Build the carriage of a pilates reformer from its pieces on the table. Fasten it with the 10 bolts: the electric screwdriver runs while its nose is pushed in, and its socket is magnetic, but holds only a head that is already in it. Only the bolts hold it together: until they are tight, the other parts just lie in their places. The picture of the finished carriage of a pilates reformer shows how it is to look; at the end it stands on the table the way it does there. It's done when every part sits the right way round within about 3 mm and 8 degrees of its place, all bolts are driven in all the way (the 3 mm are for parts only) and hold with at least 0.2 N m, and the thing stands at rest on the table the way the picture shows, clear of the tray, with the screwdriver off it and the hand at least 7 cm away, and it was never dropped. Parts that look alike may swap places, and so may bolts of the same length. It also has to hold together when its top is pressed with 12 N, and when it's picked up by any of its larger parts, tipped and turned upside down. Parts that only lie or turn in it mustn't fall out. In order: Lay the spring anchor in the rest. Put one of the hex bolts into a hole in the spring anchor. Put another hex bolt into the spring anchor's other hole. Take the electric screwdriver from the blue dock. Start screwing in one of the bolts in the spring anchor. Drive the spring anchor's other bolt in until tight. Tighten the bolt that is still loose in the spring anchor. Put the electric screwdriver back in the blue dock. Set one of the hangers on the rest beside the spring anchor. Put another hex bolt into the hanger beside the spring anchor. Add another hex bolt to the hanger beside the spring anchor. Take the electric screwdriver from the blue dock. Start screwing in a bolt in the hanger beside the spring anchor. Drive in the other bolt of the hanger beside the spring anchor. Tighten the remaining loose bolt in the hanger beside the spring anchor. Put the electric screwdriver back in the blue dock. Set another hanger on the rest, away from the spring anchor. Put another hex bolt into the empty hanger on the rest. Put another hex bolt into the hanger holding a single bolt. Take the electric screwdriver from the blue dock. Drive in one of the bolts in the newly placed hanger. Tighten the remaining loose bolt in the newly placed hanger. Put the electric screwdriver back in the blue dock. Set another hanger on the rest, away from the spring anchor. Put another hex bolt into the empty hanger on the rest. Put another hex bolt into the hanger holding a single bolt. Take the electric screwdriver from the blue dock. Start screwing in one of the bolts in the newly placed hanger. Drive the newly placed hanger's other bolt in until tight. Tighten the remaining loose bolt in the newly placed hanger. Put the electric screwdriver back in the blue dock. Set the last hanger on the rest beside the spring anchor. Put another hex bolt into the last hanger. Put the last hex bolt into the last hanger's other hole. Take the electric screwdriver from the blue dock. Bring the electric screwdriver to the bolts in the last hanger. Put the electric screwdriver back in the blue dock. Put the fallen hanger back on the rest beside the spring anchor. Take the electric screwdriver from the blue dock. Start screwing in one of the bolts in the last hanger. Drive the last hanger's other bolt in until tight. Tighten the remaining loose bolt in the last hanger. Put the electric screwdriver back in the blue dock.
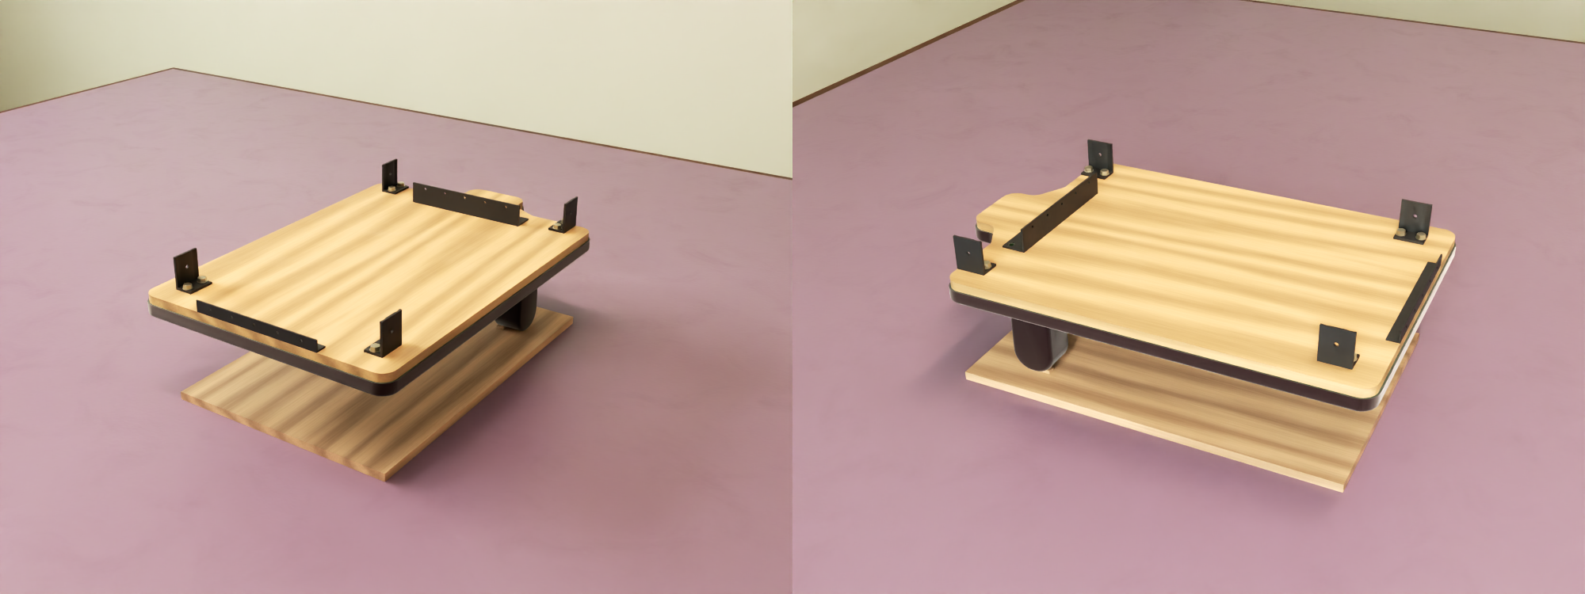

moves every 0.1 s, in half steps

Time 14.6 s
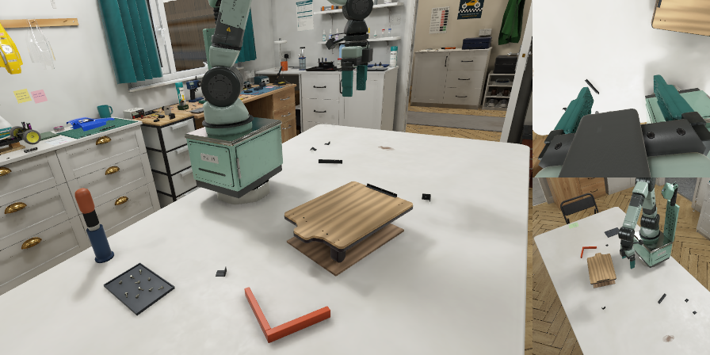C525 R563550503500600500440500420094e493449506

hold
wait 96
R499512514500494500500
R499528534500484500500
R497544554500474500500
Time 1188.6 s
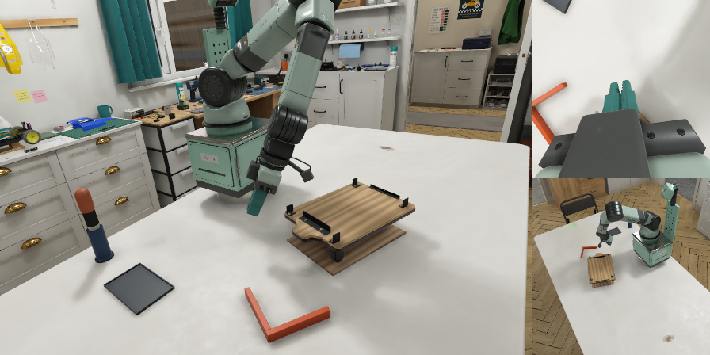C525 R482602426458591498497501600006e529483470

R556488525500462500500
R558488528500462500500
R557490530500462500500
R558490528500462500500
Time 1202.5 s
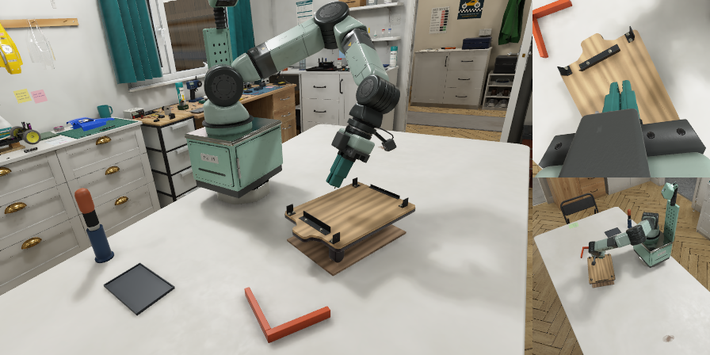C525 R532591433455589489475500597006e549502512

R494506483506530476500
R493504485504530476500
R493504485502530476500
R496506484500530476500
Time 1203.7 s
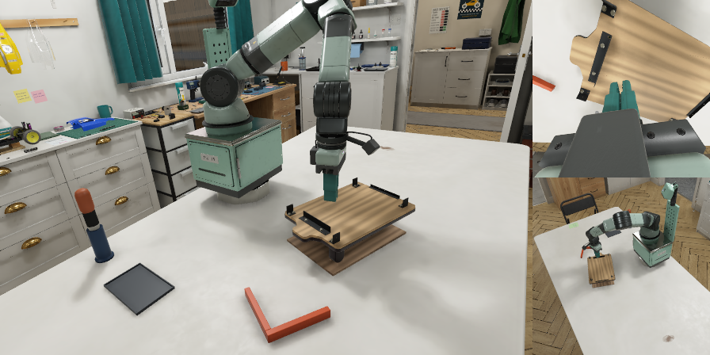C525 R530595423499600501539500592006e540488488

R498508482498536498500
R498508480500538500500
R498508480500538500500
R498508478500538500500
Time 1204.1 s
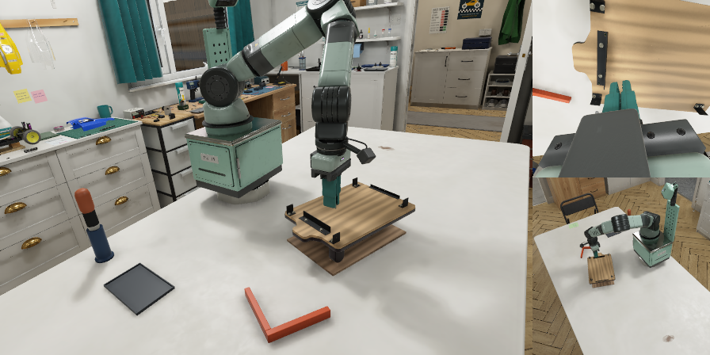C525 R529597418500600500566500575006e542493485

R498508480500538500500
R500508478500538500500
R500510478498538500500
R500510478500538500500
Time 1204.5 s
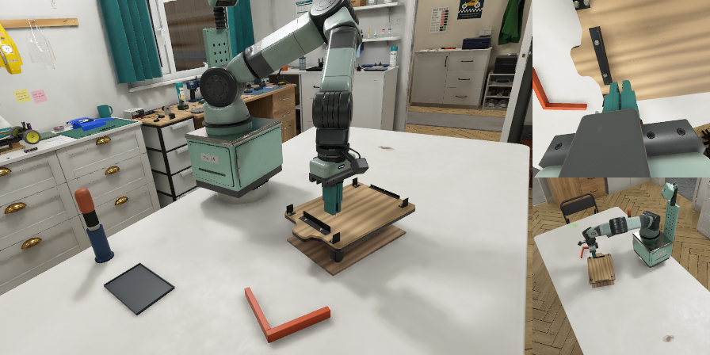C525 R529599413500600500584500554006e543497482

R500510478500538500500
R498510476500538500500e507528487
R498512478500536500500
R500512478500538500500
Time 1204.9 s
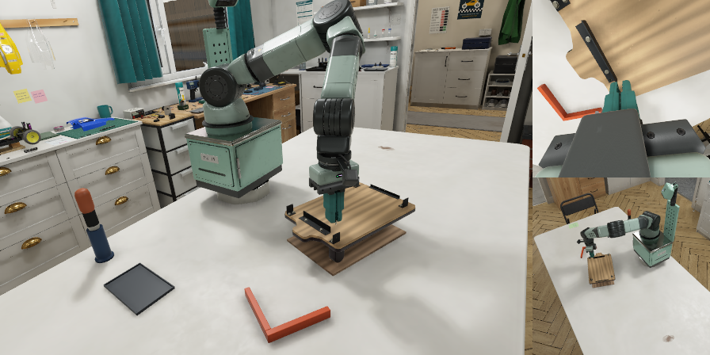C525 R529601409500600501596500529006e544502478

R502510480500536500500
R502510480500532500500
R502510484498524500500
R501508490498516500500
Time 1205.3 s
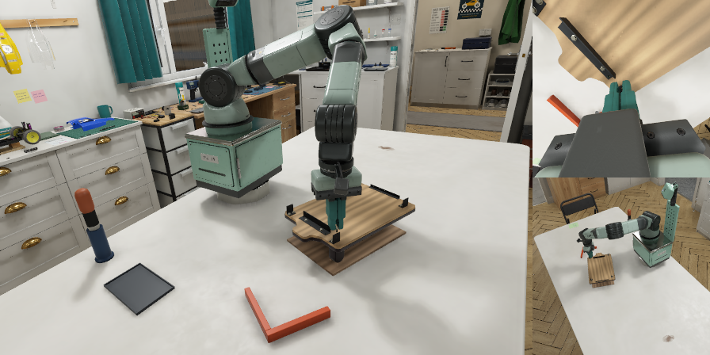C525 R529603405500600500600500509006e545506475

R501504494500510500500
hold
hold
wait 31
R500504500
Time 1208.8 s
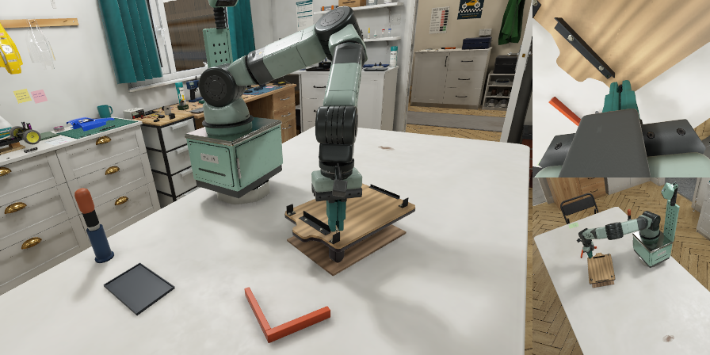C525 R529604404500600500600500505006e545507475

R498508500
R498512498
R498512498
R500510498
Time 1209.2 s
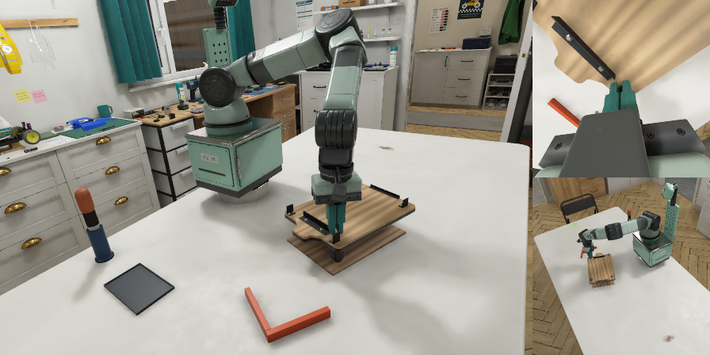C525 R529606404500600500600500505006e545508474

R500508500
R500504500
hold
hold
hold
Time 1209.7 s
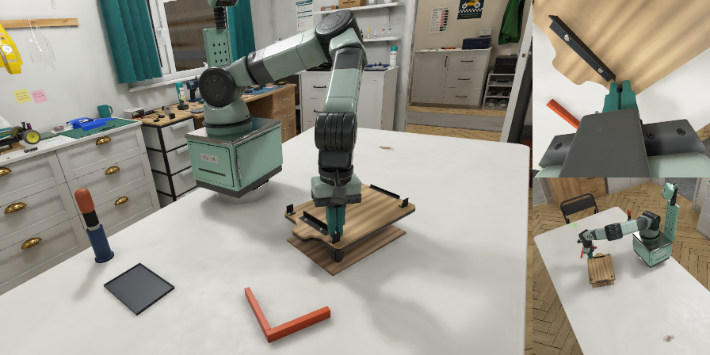C525 R529607404500600500600500505006e545509474

Re483470486
hold
hold
R500502500
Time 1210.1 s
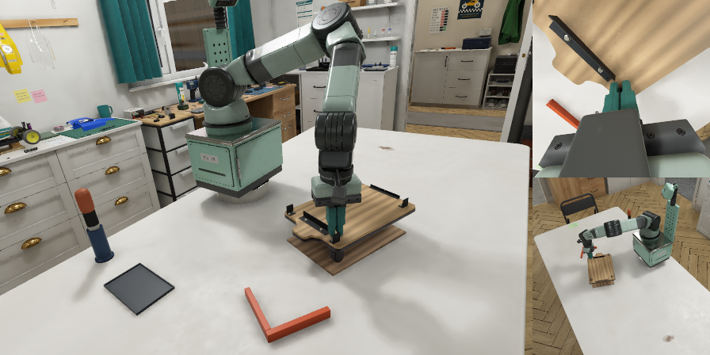C525 R529607404500600500600500505006e543505472

R500504500
R500504500500500498500
R500504500
R500504500
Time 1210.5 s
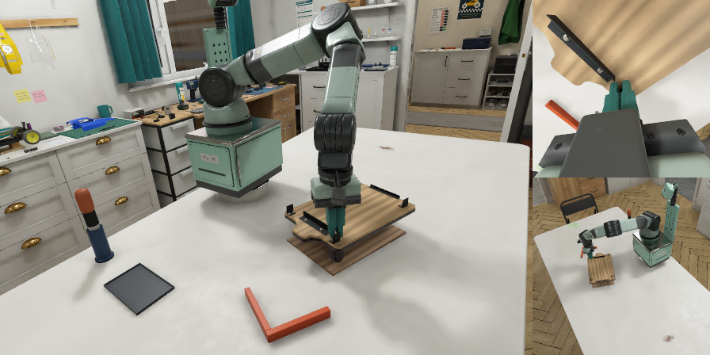C525 R529607404501600500600499505006e543505471

hold
hold
hold
hold
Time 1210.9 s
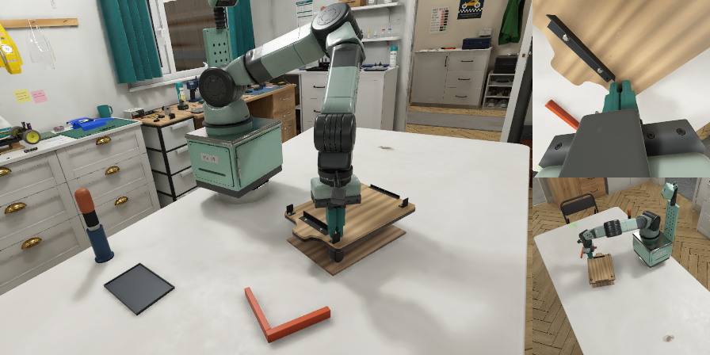C525 R529607404501600500600499505006e543505471

Re483476484
hold
R500502500
R500498500500500502500
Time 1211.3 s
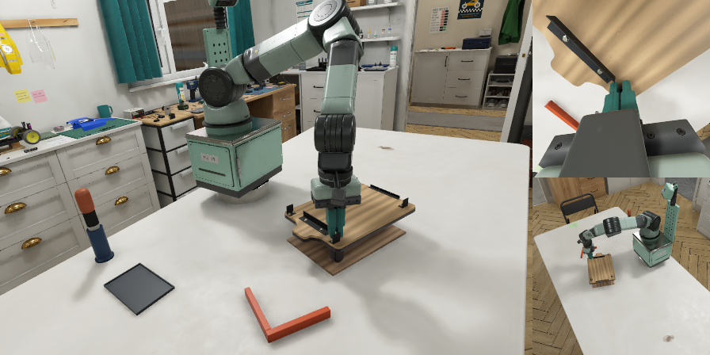C525 R529608404501600500600499505006e540502469

R500494500
R500494500
R500494500
hold
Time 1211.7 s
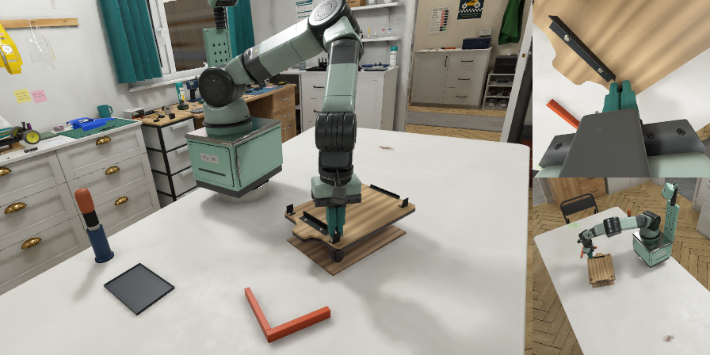C525 R529607404500600500600500505006e541502470

hold
hold
hold
Re489486491
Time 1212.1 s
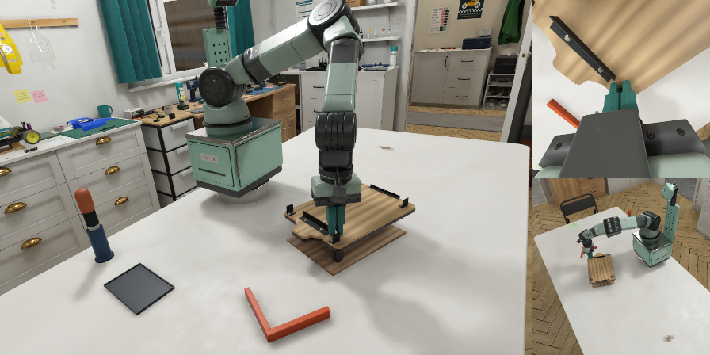C525 R529607404500600500600500505006e541501470

hold
hold
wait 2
R498502500
hold
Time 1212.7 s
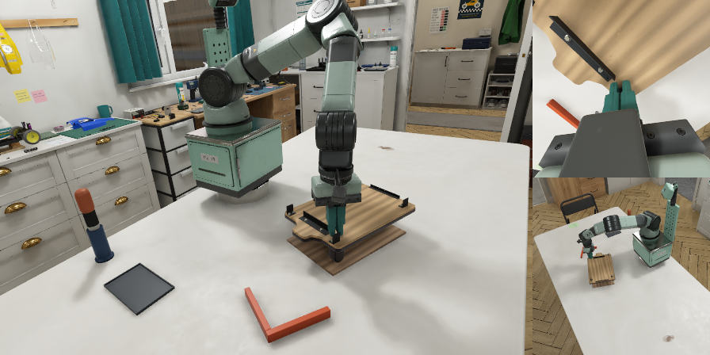C525 R529607404500600500600500505006e539500469

hold
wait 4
R500500500498500500500
R500502500498500498500
R500502500498500498500
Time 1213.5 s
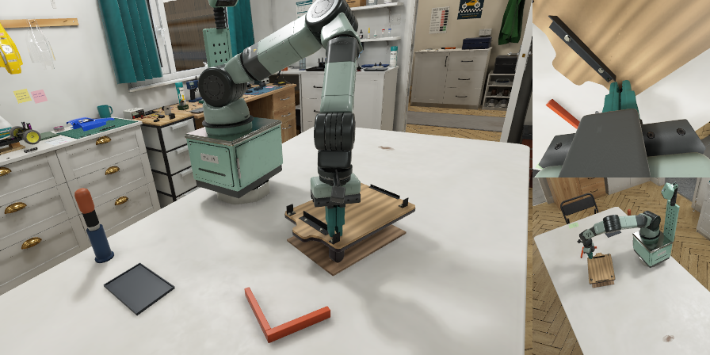C525 R528607404501600499600499505006e539499469

R500504500
R502504500
R500504500
hold
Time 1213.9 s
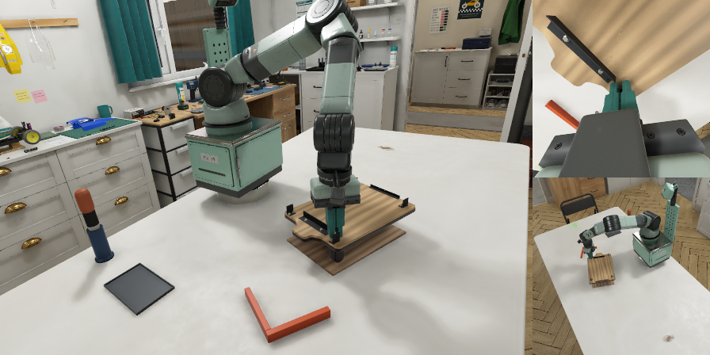C525 R528608404501600499600499505006e539500469

hold
hold
hold
Re483480486
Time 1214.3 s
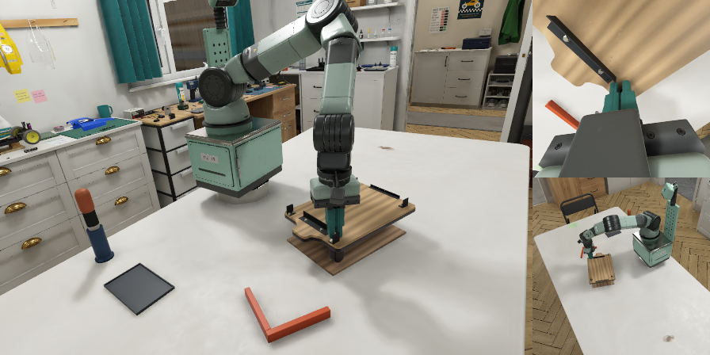C525 R528608404501600499600499505006e539500469

hold
hold
R500502500
hold
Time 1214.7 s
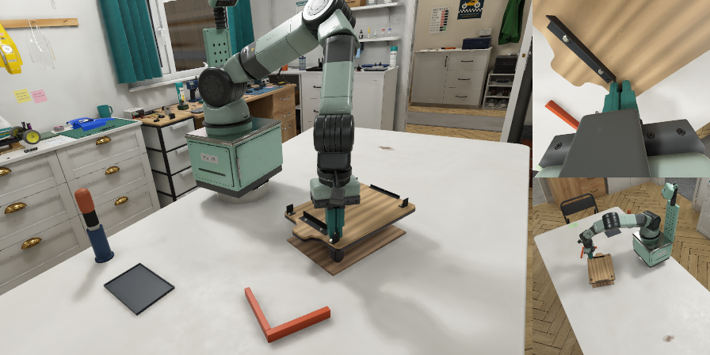C525 R528608404501600499600499505006e537497467

R500502500
R500502500500500500514
R500502500500500500505
hold
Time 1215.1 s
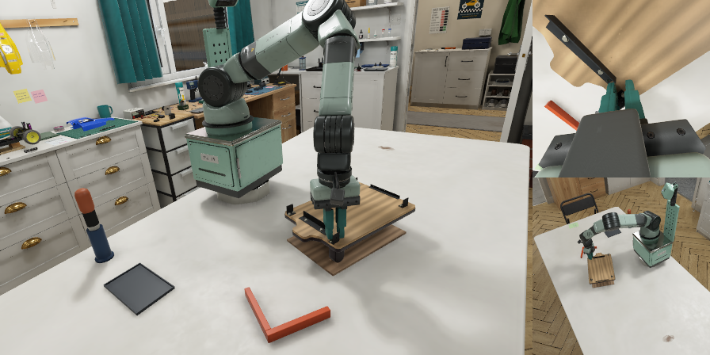C525 R528608404501600499600499505011e537497467

hold
R500498500
R500492500
R500482500
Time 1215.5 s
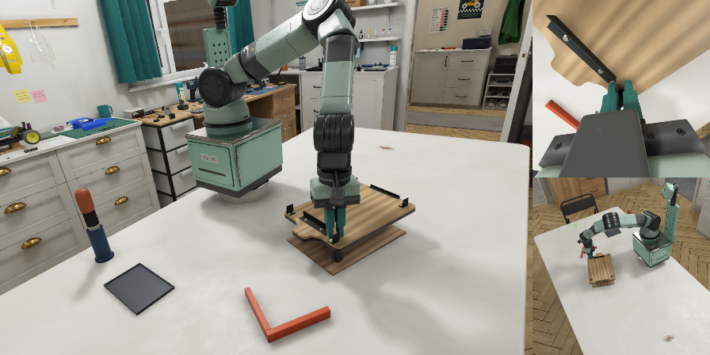C525 R528607404501600499600499505011e537497467

R500468500
R500462500
R500476500
hold
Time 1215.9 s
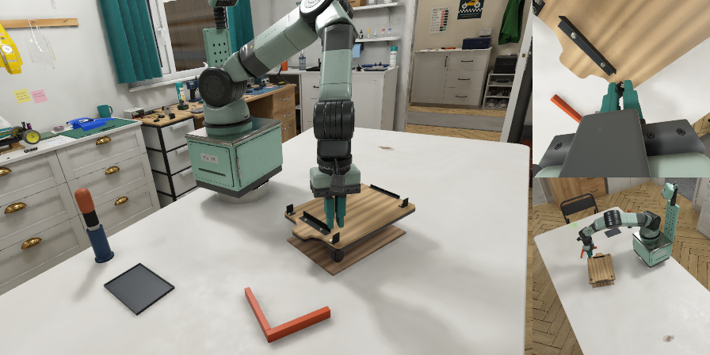C525 R528601404501600499600499505011e536493469

hold
hold
Re483482486
hold
